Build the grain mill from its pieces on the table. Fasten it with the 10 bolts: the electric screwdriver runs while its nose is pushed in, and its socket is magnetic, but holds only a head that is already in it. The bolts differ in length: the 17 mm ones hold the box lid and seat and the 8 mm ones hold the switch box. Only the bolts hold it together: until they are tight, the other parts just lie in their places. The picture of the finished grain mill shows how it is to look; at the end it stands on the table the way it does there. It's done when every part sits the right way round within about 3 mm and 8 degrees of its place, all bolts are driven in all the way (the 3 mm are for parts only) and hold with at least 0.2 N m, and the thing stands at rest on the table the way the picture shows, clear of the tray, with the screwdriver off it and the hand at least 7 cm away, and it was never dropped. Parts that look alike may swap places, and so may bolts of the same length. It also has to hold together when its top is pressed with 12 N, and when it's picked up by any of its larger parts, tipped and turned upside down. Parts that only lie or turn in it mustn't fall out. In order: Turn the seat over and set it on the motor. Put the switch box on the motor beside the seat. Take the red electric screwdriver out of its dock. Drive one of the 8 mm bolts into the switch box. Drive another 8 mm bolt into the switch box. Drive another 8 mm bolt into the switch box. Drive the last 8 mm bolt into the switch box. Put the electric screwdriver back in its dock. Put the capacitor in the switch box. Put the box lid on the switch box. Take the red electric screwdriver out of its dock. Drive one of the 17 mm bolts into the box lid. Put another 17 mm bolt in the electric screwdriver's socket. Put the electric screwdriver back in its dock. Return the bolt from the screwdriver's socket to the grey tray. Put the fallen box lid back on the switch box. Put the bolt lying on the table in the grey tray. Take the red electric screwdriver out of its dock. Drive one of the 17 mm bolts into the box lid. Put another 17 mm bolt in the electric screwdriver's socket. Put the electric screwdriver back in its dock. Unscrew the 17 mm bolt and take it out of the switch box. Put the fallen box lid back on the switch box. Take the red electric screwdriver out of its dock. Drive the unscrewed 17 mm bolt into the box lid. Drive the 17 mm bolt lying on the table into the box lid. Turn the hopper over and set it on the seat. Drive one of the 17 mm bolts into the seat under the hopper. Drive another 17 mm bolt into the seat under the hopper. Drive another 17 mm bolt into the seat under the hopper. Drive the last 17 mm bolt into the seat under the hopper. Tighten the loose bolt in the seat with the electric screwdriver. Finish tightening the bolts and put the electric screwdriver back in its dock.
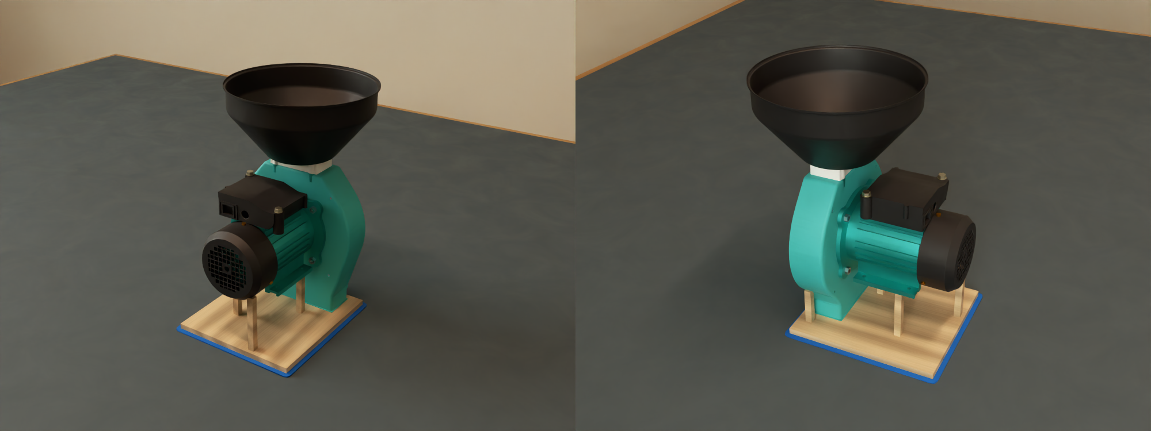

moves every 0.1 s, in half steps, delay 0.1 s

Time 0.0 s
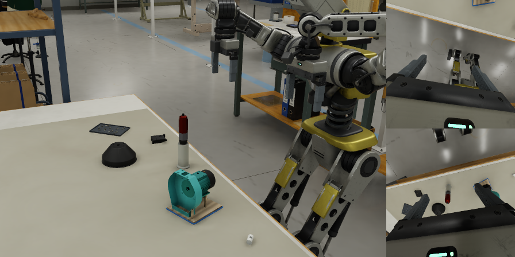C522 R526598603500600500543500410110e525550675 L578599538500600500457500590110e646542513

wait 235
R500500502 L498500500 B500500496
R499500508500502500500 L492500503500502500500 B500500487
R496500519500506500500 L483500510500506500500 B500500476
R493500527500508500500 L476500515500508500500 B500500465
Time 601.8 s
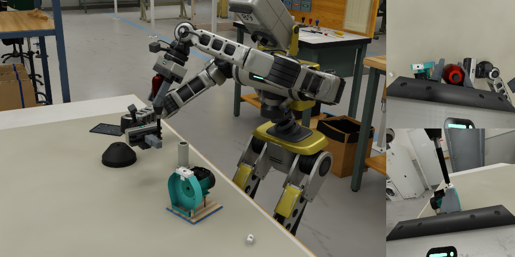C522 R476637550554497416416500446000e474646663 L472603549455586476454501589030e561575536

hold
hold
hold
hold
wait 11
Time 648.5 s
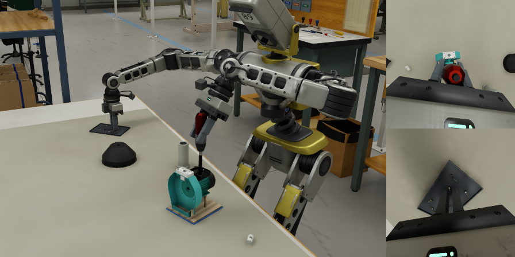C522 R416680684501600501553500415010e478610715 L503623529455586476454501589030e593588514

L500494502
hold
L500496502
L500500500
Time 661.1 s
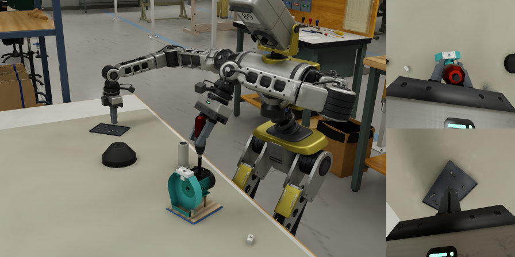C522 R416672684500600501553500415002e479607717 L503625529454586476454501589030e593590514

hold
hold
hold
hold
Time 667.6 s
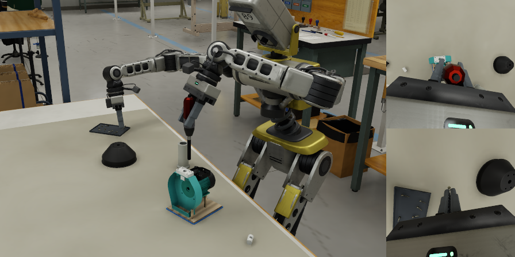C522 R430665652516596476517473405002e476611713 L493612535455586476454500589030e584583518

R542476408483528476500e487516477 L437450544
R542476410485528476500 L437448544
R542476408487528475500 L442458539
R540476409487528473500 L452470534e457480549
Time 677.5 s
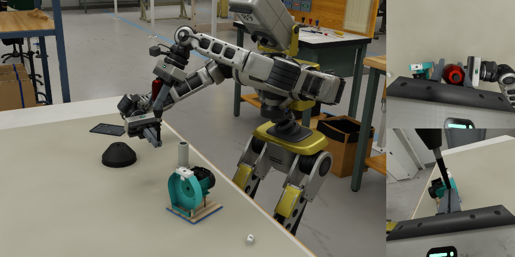C522 R475638551552529420416500446002e470639661 L472606549455586476454500589030e561577535

R504494496478500484500
R504494496474500483500
R502494498472500483509
R502494498474500485500 L500508502
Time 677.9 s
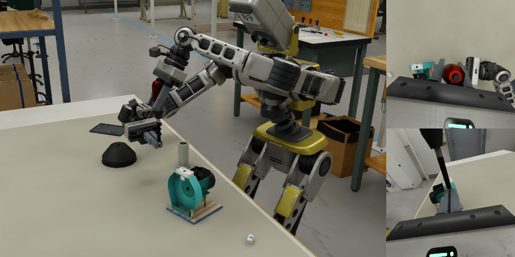C522 R476637550554508416416500446003e475647661 L472606549455586476454501589030e561577535

R502496498480500488500 L498512502
R502496500489500491500 L498512500
L498510502
R502494500498500500500
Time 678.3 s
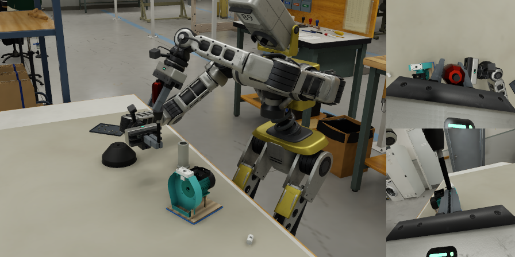C522 R476638550554497416416501446003e479651660 L472607549455586476453501588030e561578535

L500504500
L500496500
L500492500
L498496502
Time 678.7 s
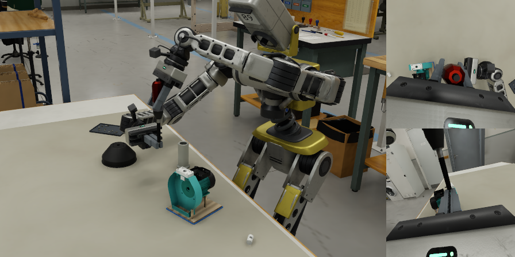C522 R476637550554497416416500446002e479651660 L472606549455586476454500589030e561577535

R500500500
hold
L500500500
hold
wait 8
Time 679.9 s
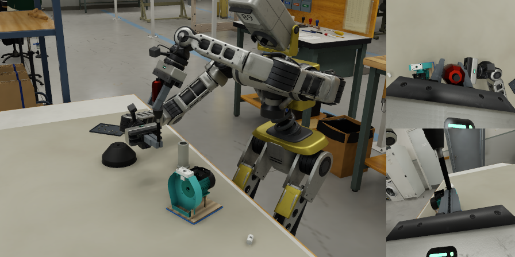C522 R476637550554497416416500446002e479651660 L472606549455586476454501589030e561577535

hold
hold
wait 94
R500500500500500500514
R500500500500500500507
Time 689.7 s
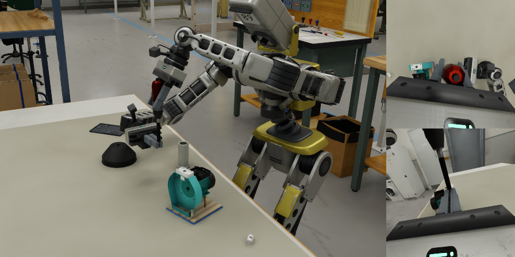C522 R476637550554497416416500446016e479651660 L471606549455586476454500589030e561577535

R500500500500500500497
R502500500500500500497
R500500500500500500497
hold
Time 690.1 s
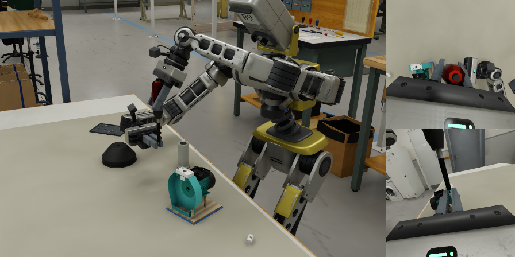C522 R476637550554497416416500446007e479651660 L472606549455586476454500589030e561577535

hold
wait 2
R500500500500500500505 L500496500
R498500502 L504494500
R497500508500500500497 L510492497
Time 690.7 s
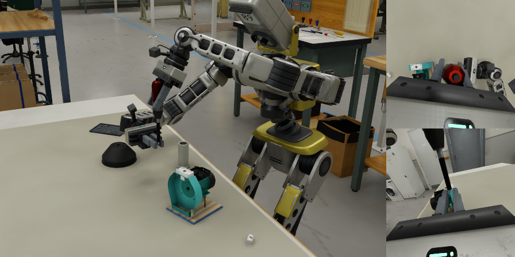C522 R476637550554497416416500446012e479651660 L471606549455586476454500589030e561577535

R490500519500500502500 L523496491
R482502532501500506500 L540504483e536498468
R471504548504500514500 L559514473
R463508563507498523500 L573526467
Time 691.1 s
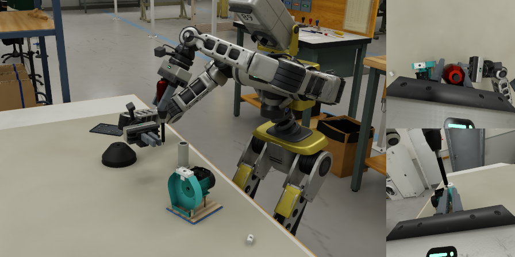C522 R472637556554500416416498446008e477649665 L478606546454586476454500589030e568578528

R457510576508496533500 L579536467
R451512582509496539500 L579538467
R452514584511494541500 L569538472500500500500e568520464
R454516584511492541500 L550538478
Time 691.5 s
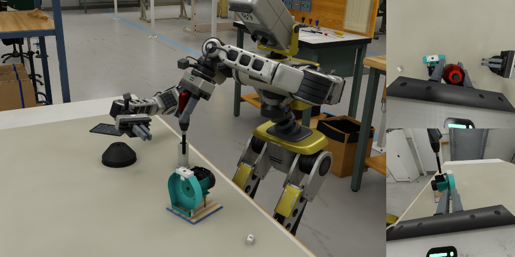C522 R462640573553519417420479444008e473642678 L495614539454586476454500589030e584583518

R451518582511492541500 L531532486
R451520582513490541500 L515522494
R450520584513488541500 L506514497
R450522584513486539500
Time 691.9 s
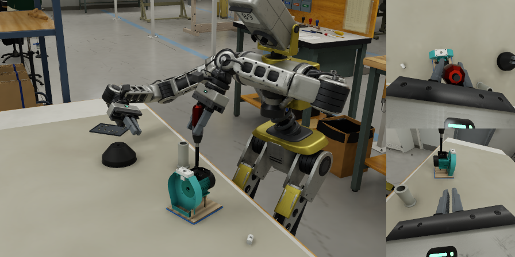C522 R451644592549543424434461436008e471634688 L501620536454586476454500589030e589586516

R450524584512484537500
R452524584514482537500
R450524584514482537500
R450524586514480537500
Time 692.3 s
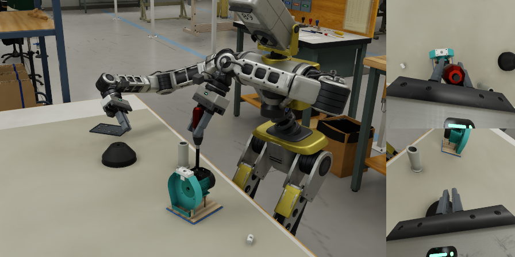C522 R440649611542563435456452424008e470628694 L501621536454586476454500589030e589586516

R452524586516480534500
R452522584518478532500
R450524586518476532500
R450526586518476532500
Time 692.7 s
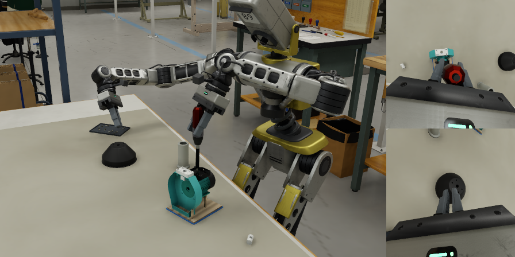C522 R429654630533580450482454413008e470623697 L501621536454586476454500589030e589586516

R450526588518476530500 L500498502
R450526586519474528500
R448526587521474528500
R450528586521472526500
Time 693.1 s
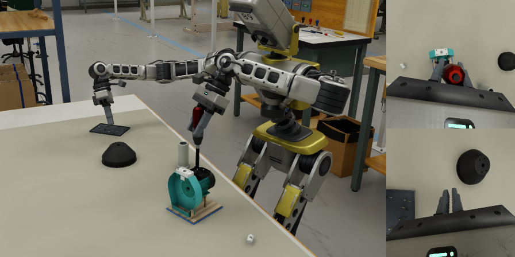C522 R418660650522592468509465407008e470619699 L501621536454586476454500589030e589586516

R450528588523472525500
R450530588523472523500
R453530582523472521500
R456528572522474518500
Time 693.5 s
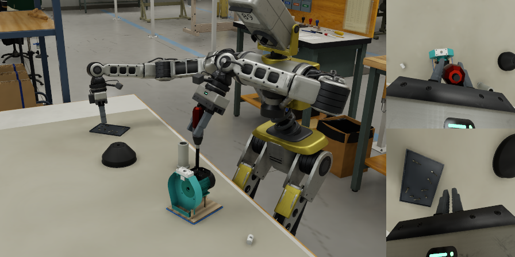C522 R407666670509599487534485407008e470618700 L501621536454586476454500589030e589586516

R463524559518480514503
R476518539511486511500
R486508522507492507500
R495502509
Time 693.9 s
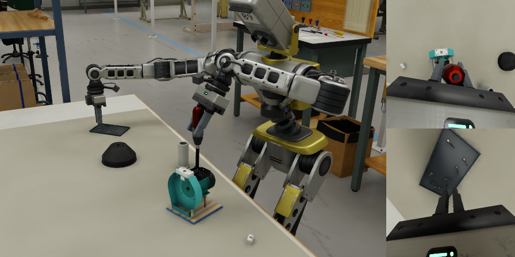C522 R400671680502600499546498411011e469618699 L501621536454586476454500589030e589586516

hold
hold
hold
hold
hold
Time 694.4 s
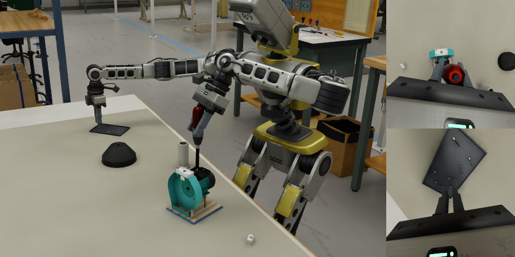C522 R400671682500600500547500412011e469618699 L501621536454586476454500589030e589586516

hold
hold
hold
hold
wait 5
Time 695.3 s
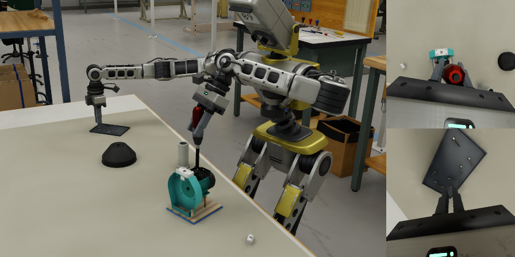C522 R400671681500600500547500412011e469618699 L501621536454586476454500589030e589586516

hold
hold
hold
hold
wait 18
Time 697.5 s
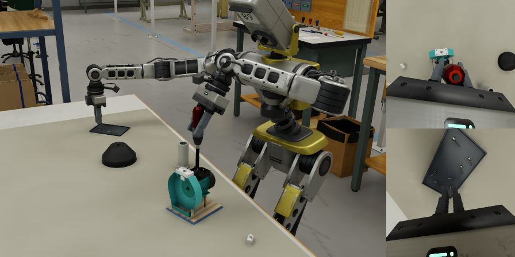C522 R400671681500600500547500412011e469618699 L501621536454586476454500589030e589586516

hold
hold
hold
hold
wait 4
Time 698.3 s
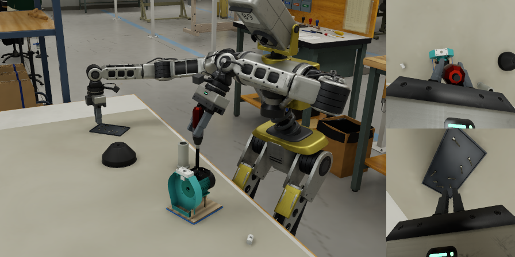C522 R400671681500600500547500412011e469618699 L501621536454586476454500589030e589586516

hold
hold
hold
hold
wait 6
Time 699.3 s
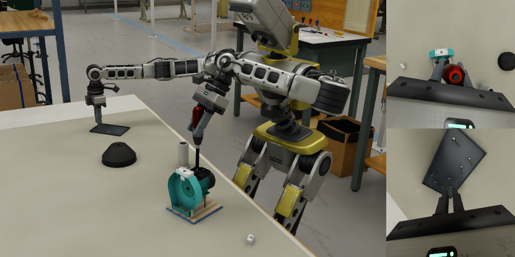C522 R400671681500600500547500412011e469618699 L501621536454586476454500589030e589586516

hold
hold
hold
hold
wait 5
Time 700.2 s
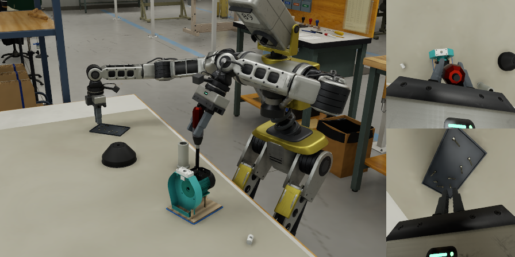C522 R400671681500600500547500412011e469618699 L501621536454586476454500589030e589586516

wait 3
R500502500
R498508500
R500516502500498500500
R500524502500496500500
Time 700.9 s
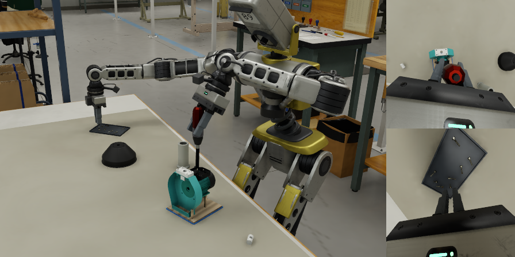C522 R400672681500600500547500412011e469618699 L501621536454586476454500589030e589586516

R500528502
R500526500
R500520500
R502516500e500500502
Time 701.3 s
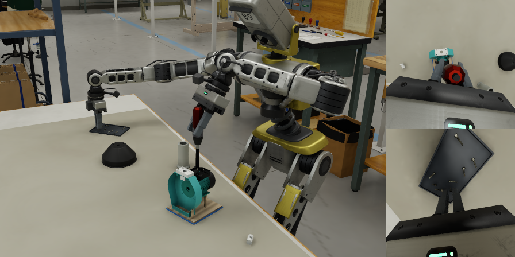C522 R400678682500600500549500413011e469620698 L501621536454586476454500589030e589586516

R500512500
R500506500
R500504500
hold
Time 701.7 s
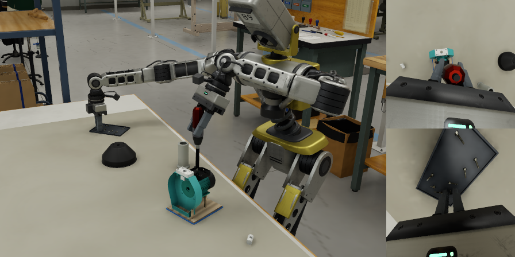C522 R400680682500600500549500413011e469620698 L501621536454586476454500589030e589586516

R500504500
hold
hold
hold
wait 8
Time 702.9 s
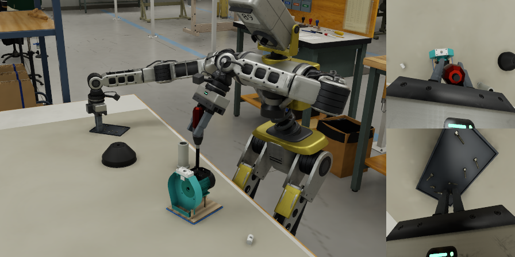C522 R400680682500600500549500413011e469620698 L501621536454586476454500589030e589586516

hold
R500502500
hold
hold
R500500500
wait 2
R500500500500498500497
hold
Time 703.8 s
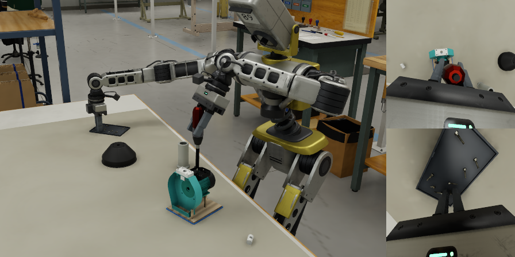C522 R400680682500600500549500413011e469620698 L501621536454586476454500589030e589586516

R500500500500500500497
hold
hold
R500492500
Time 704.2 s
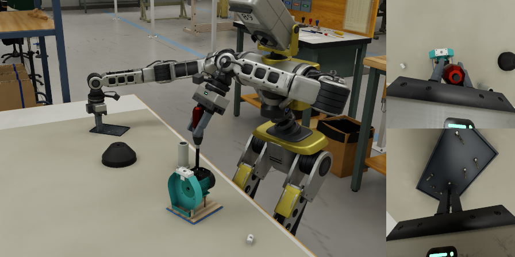C522 R400680682500600500549500413006e469620698 L501621536454586476454500589030e589586516

R500486500
R500484500
R500486500
hold
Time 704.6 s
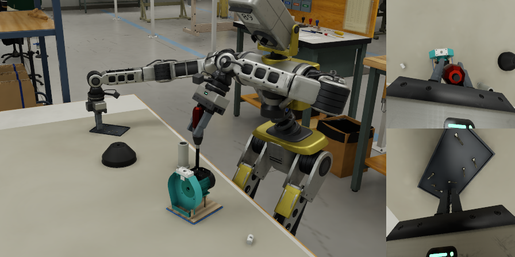C522 R400677682500600500549500413006e469619699 L501621536454586476454500589030e589586516

R500496502
hold
R500500500
hold
hold
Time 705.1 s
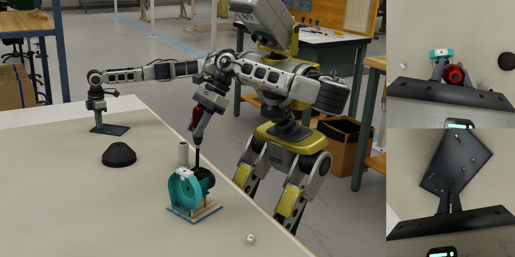C522 R400677682500600500549500413006e469619699 L501621536454586476454500589030e589586516

hold
hold
hold
hold
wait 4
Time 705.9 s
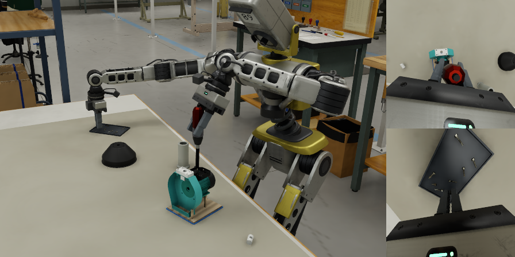C522 R400677682500600500549500413006e469619699 L501621536454586476454500589030e589586516

hold
hold
hold
hold
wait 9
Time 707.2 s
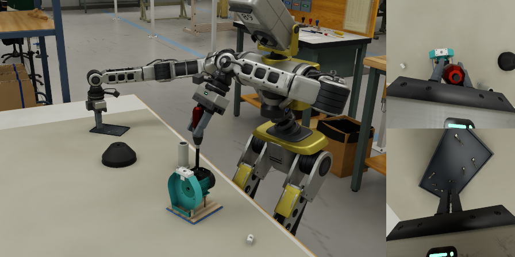C522 R400677682500600500549500413006e469619699 L501621536454586476454500589030e589586516

hold
hold
R502500502500498500500
R509500505500492500500
R517500508500482500500
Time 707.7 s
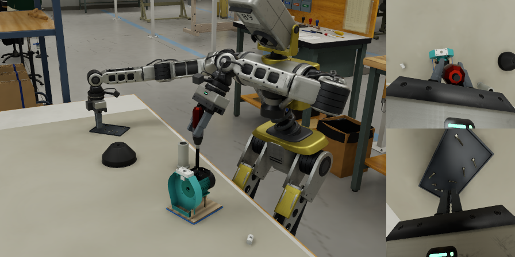C522 R400677682500600500551500414006e470619700 L501621536454586476454500589030e589586516

R530500515500468500500
R536502518500462500500
R534506516500466500500
R523512511500474500500
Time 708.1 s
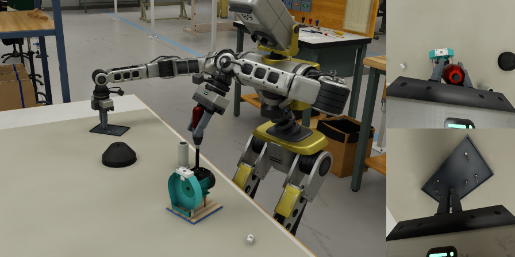C522 R407677685500600501570501428006e475615710 L501621536454586476454500589030e589586516

R513514507500486500500
R504512504
R502508502
R500504500498500498500
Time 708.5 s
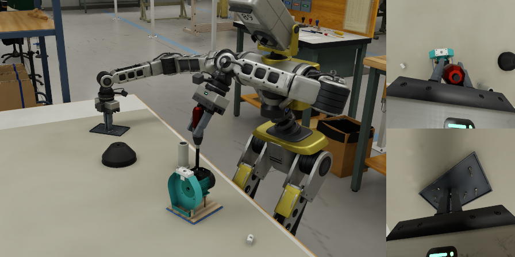C522 R409680686500600501576501435006e476614711 L501621536454586476454500589030e589586516

hold
R500500500500500500505
hold
hold
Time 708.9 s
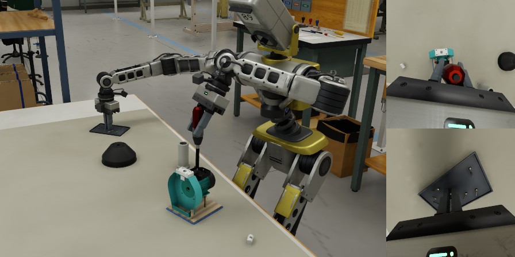C522 R409680686500600500576500435011e476615711 L501621536454586476454500589030e589586516

hold
hold
R500494500
R500488500500504500500
R500482500500512500500
